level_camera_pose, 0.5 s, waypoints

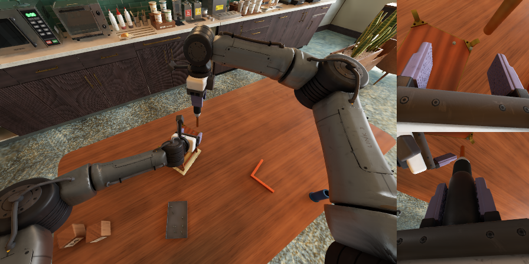R 2 319 378, -1 100 0, 28 0 96, 34. L -35 502 349, 30 52 80, 95 -6 -31, 78. Base. Head -27 54. Camera 759, 0 81 59, 100 0 0
R500580345499600500528500596034 L491626337530552580595494469078 B500500500 E500500

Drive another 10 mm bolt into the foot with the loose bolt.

R500576344499600500528500596000 L489621310531582548595470491016
